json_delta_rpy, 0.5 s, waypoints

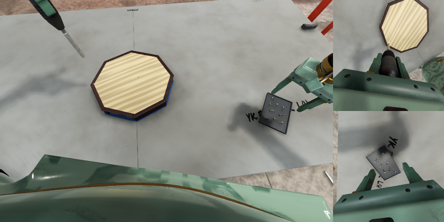R 444 -342 110, 2 0 -100, 62 78 2, 76. L 487 336 305, 0 -8 -100, -61 -79 6, 36. Base. Camera 172 8 487, 43 6 -90, 14 -99 0

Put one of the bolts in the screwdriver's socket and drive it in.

{"right": {"position": {"x": -18.0, "y": -15.0, "z": -0.7}, "rotation": {"roll": 0.0, "pitch": 1.2, "yaw": 0.0}}, "left": {"position": {"x": -17.7, "y": -202.1, "z": -21.8}, "rotation": {"roll": -17.5, "pitch": 0.1, "yaw": -0.1}, "grip": 0.13}, "base": {"forward": 0.0, "left": -0.2, "turn_left": 0.0}}
